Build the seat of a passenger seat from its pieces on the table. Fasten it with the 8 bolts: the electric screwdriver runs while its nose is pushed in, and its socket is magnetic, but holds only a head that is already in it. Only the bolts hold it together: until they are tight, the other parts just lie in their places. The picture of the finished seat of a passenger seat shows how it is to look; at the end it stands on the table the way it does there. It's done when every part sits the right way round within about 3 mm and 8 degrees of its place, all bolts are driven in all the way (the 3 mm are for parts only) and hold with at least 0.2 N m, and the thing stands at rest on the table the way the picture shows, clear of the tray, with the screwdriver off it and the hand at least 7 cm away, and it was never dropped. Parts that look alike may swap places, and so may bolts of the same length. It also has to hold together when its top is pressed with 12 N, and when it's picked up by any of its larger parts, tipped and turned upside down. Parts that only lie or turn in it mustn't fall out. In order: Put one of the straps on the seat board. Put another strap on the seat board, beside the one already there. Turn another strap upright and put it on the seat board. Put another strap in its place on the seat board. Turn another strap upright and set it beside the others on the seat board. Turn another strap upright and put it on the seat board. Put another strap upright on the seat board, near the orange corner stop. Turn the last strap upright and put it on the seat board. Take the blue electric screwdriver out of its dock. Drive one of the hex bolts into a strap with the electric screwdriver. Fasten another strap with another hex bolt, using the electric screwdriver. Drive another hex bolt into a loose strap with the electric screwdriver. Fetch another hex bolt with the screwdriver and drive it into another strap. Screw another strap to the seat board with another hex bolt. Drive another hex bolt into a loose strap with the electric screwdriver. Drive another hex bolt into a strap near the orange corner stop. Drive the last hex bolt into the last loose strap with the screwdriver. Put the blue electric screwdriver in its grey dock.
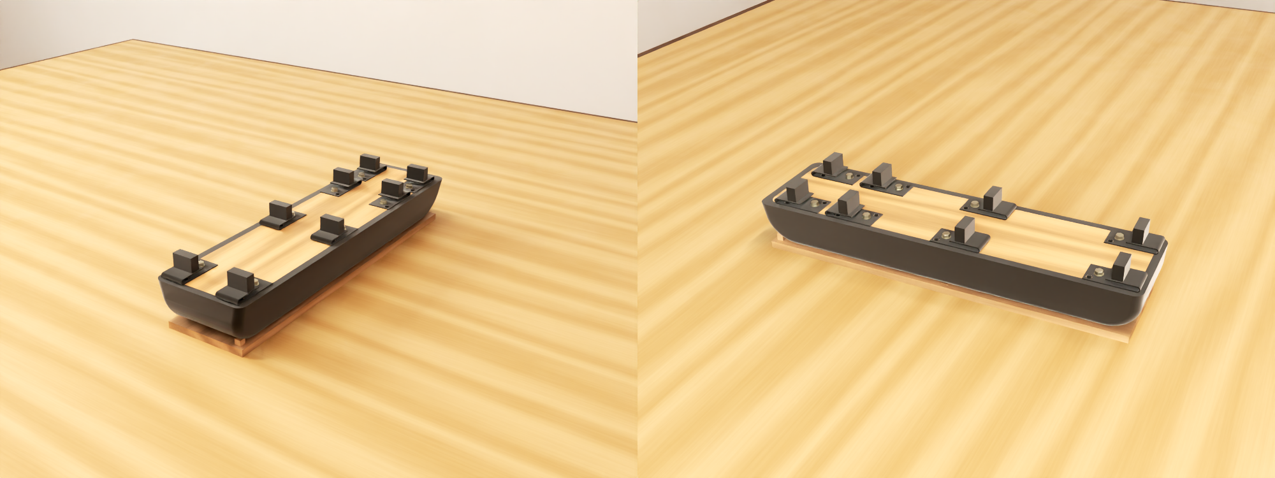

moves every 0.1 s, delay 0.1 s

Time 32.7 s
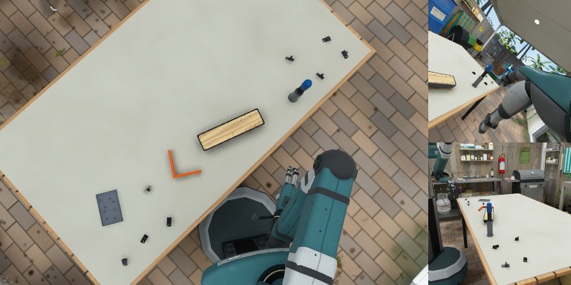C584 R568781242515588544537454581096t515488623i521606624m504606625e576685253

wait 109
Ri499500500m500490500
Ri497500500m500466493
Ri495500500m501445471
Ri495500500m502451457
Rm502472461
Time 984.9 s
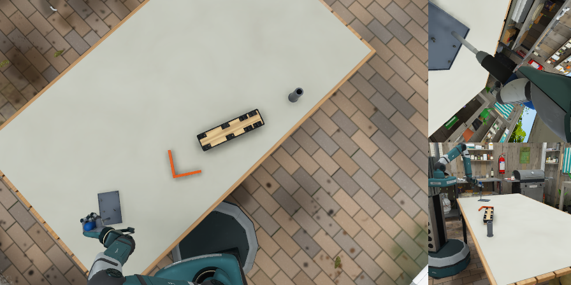C584 R376801214454528584419526447000t536563603i520535571m506536569e436688180

hold
hold
hold
hold
hold
Rm500509485
hold
hold
hold
hold
hold
hold
hold
Rm501509485
hold
hold
Ri501510487
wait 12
R499499500i502510487
R495500503
R491500506499500500500
R486501509499501500500
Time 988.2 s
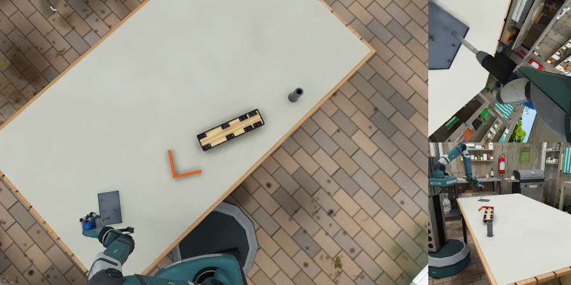C584 R375801215454528584419526447000t536563603i520535571m506536569e436688180

R484503510
R489506507499501500500
R495506504
R499504501
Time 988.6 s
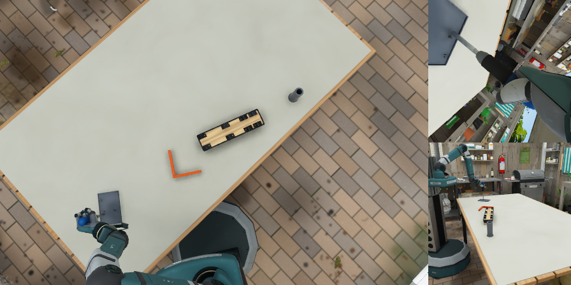C584 R369802219455528585418525448000t536563603i520535571m506536569e434691181

R501502501
R502500502
R502500503499501500500
R502499504
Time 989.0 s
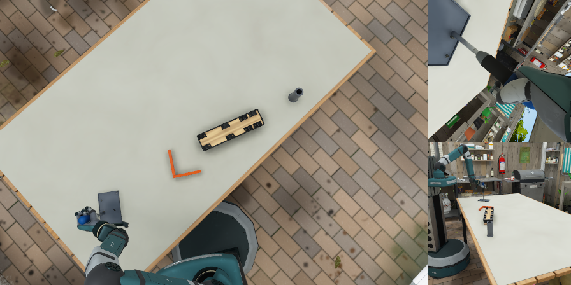C584 R369804220455528585418525449000t536563603i520535571m506536569e434692182

R502499504500501500500
R502499505500501500500
R501499506m500509484
R500499505499501500500
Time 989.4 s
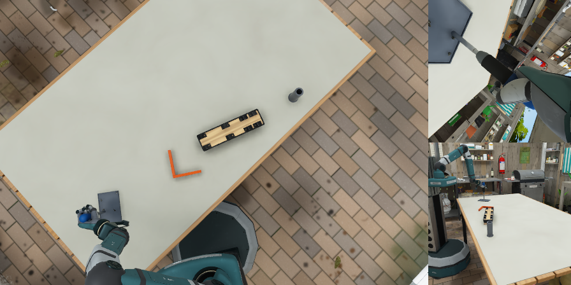C584 R370804222457527586417525450000t536563603i520535571m506536569e434692183

R500500505499501500500
R500500504
R499499502
R500496500
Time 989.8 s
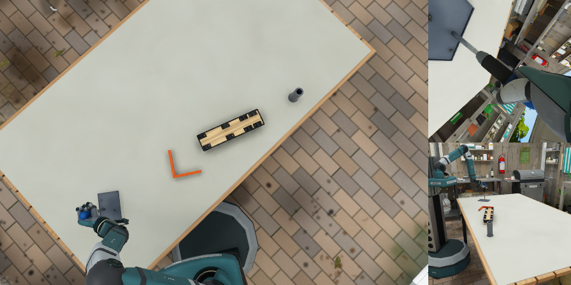C584 R370804224458527586416525451000t536563603i520535571m505536569e434693184

R502493497
R506491492
R509491487499498500500
R509494487
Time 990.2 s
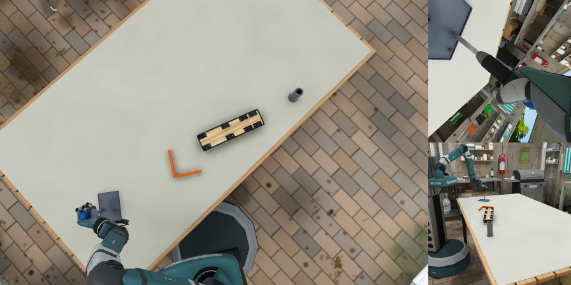C584 R371802223458528586416525451000t536563603i520535571m505536569e436691183

R507497490
R504499495500499499500
hold
hold
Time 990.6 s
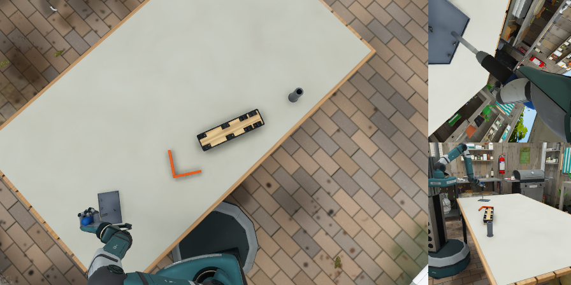C584 R373800219456528585417525449000t536563603i520535571m505536569e436688182

R500499499499500500500
hold
hold
Ri501510487
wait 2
Rm501509485
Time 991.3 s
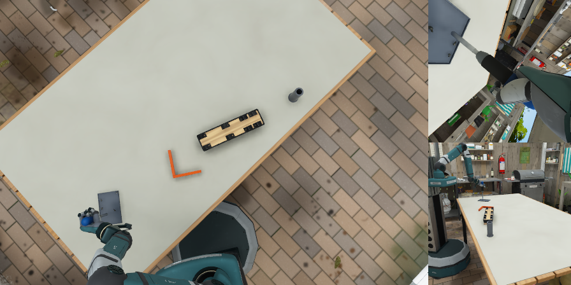C584 R373800219456528585417525449000t536563603i519535571m505536569e436688182

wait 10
Ri502510487
hold
hold
hold
hold
hold
hold
Rm501509484
hold
hold
hold
hold
hold
hold
hold
Rm500509484
hold
hold
hold
hold
R501500500
R501501502497501499500
R502502504494503498500
R503503507490505497500
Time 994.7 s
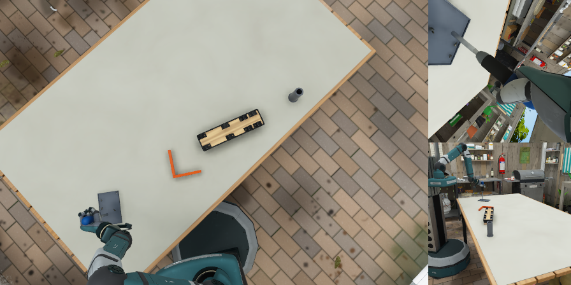C584 R374801220457530585417525450000t536563603i520535571m505536569e437688182

R505505509487507495500
R506506510485508494500
R506507511484509494500
R505506512484510494500
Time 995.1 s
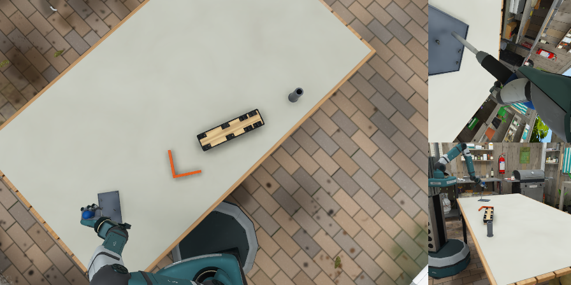C584 R376804224469548582414522455000t536563603i520535571m505536569e439686183

R505506512484511494500
R505508512484511494500
R504509512485512495500
R503510512485512495500
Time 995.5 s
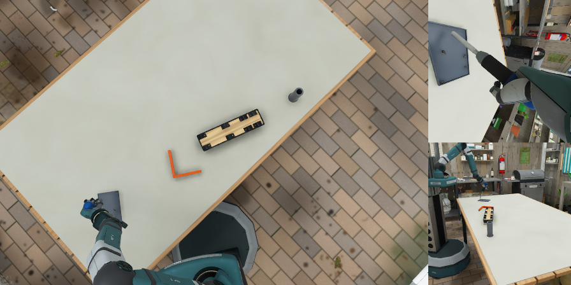C584 R379809229487567573409520465000t536563603i520535571m505536569e442684185

R504511512486512494500
R504512512486513494500
R504511512486513495500
R504511512487513495500
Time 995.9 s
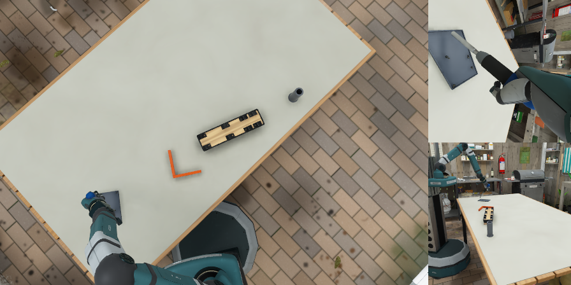C584 R382815235505581558405522478000t536563603i520535571m505536569e442686189

R504511512487513494500
R505511512487514494500m501509485
R505512512488514495500
R504514512488514495500
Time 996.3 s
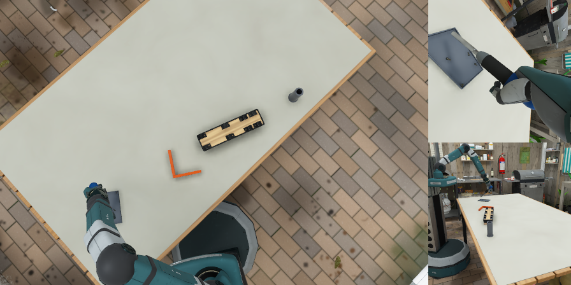C584 R385820240523589540404528494000t536563603i520535571m505536569e441691194

R503515512489515494500
R503515512489515494500
R504515512490514494500i501510487
R504514512491513495500
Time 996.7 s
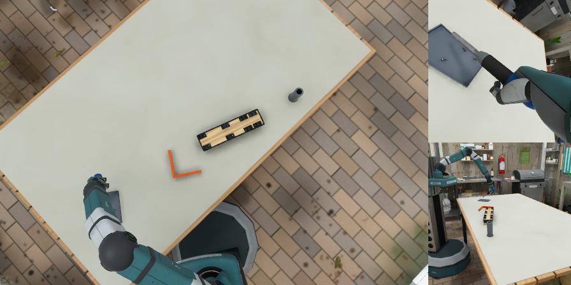C584 R387827245538591518407537509000t536563603i520535571m506536569e439700200

R503512509493511496500
R502508506495508497500
R501504503497505499500
R500500501499502500500
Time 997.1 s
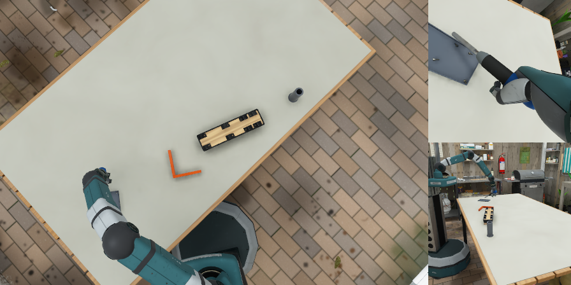C584 R389832248545589504412544519000t536563603i519535571m506536569e438708205

hold
hold
hold
hold
hold
hold
hold
hold
hold
hold
Ri502510487
hold
hold
hold
hold
hold
hold
hold
hold
hold
hold
hold
hold
Rm500509485
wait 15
R502500501499501500500
R506502504499502499500m501509485
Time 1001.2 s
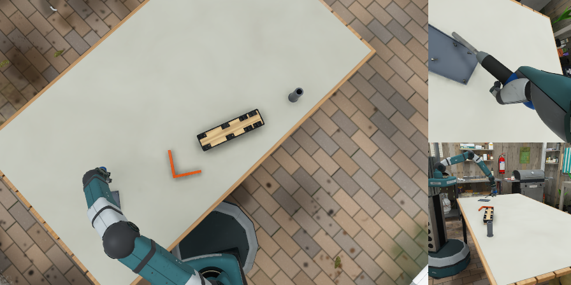C584 R389832249545589504412544519000t536563603i520535571m505536569e438709205

R510505507498503499500
R512508509498503499500
R510510507498503499500
R504509502
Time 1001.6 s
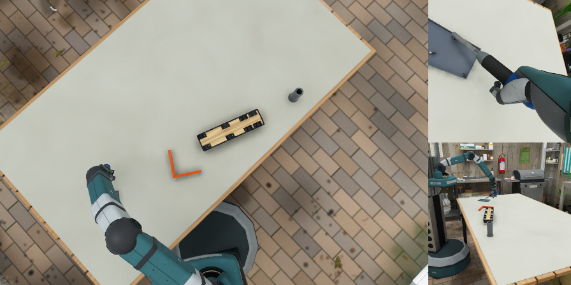C584 R393835252547588500414546522000t536563603i520535571m506536569e440711208

R500506498
R499503495
R498501493500500501500
R497499492
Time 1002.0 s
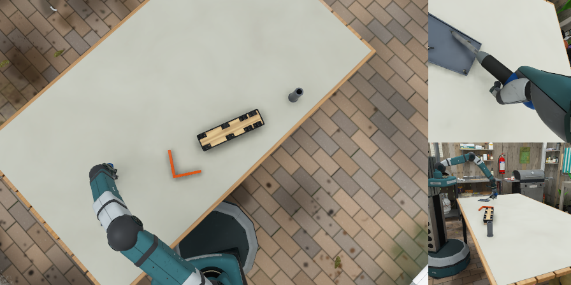C584 R395838252548588499414547523000t536563603i520535571m506536569e439713209

R497499490500499501500
R497499489
R498500489499500500500i501510486
R499500489498501499500
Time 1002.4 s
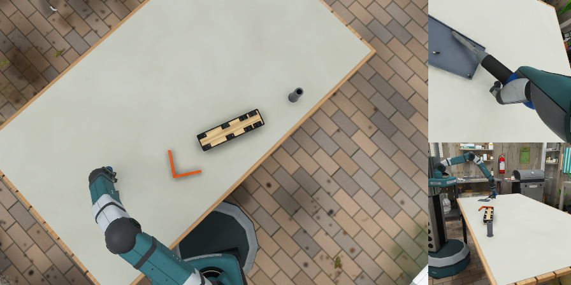C584 R394838248547588499414546522000t536563603i520535571m506536569e439712207

R501500488498502499500
R501499488498502499500
R502500488497501498500
R502501489497501498500
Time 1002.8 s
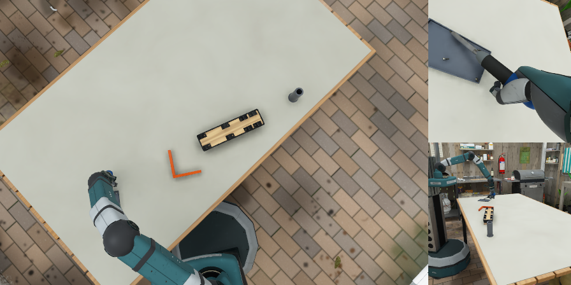C584 R394839243548587496415548523000t536563603i519535571m506536569e438711206

R502502489497502498500
R501501488497501498500
R500501489496500496500
R497502492495499495500
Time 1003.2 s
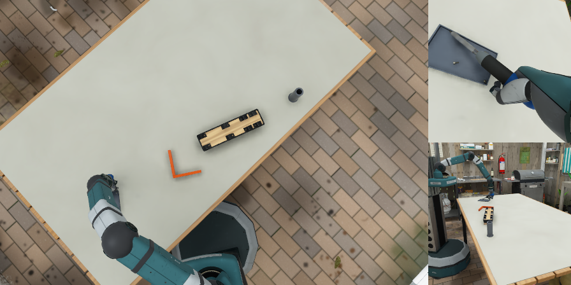C584 R395839238552585492418552522000t536563603i519535571m506536569e437711204

R496502494495499495500
R497501496496499496500i502510487
R498500497498499498500
R498501496
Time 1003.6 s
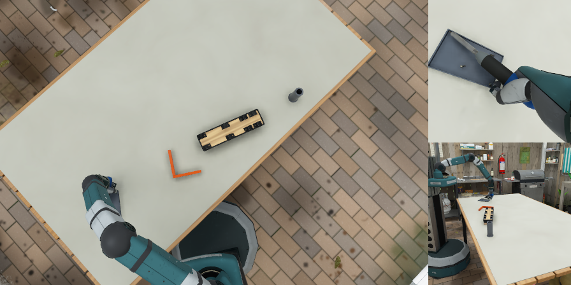C584 R394840235558580488422560517000t536563603i519535571m505536569e434715204

R498502495
R498503494
R498503494
R498503494
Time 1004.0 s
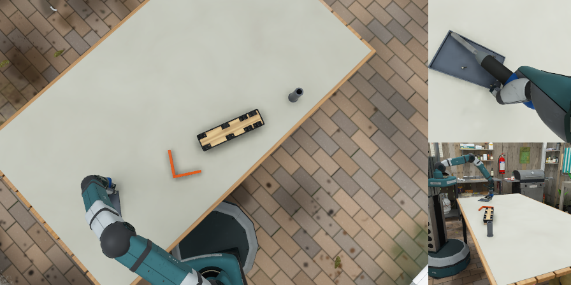C584 R394841234559580487422560516000t536563603i520535571m505536569e434716204

hold
R499502495
hold
hold
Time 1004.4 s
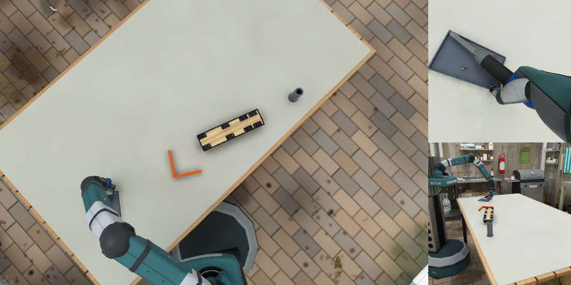C584 R393842234559580487422560517000t536563603i519535571m505536569e433717203

hold
hold
R500500498
R502497503
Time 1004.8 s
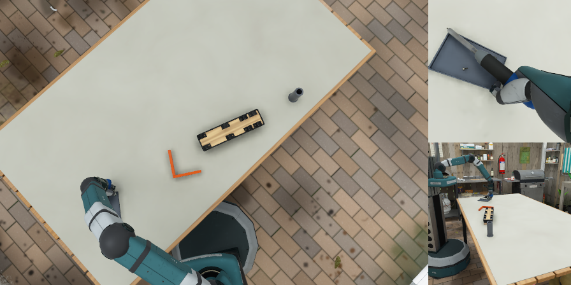C584 R393842232559580487422561516000t536563603i520535571m505536569e433717203

R503496505
R503496505
R502496505
R502497504
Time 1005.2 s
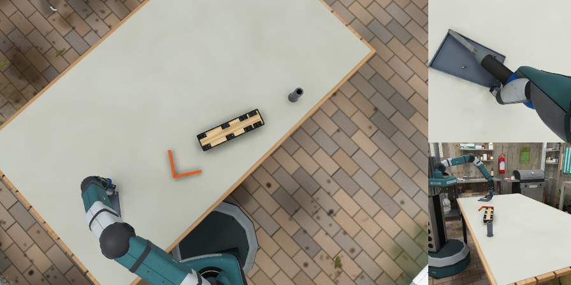C584 R394841234559580488422560516000t536563603i520535571m505536569e434716203

R502495504501500501500
R502491505502499503500
R503487508504497506500
R505485511507496508500
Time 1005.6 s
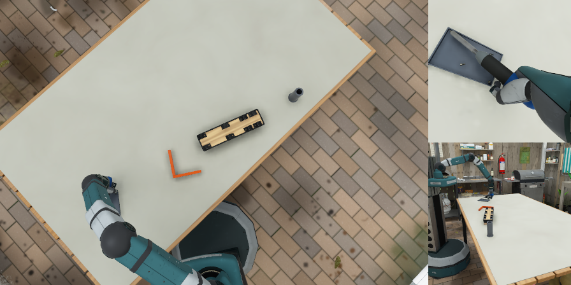C584 R395839236558581489421559517000t536563603i520535571m505536569e435714204

R506486511507496508500
R505490509506496506500
R503495506504498504500
hold
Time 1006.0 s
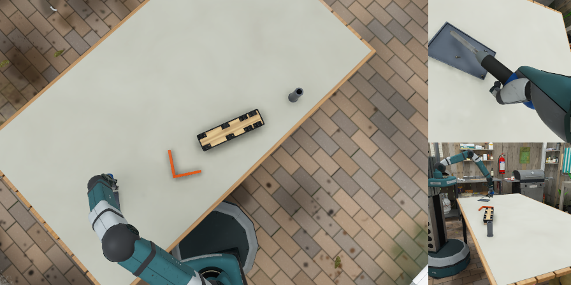C584 R397834241549587500414549517000t536563603i520535571m505536569e439705204

R499499500
hold
hold
hold
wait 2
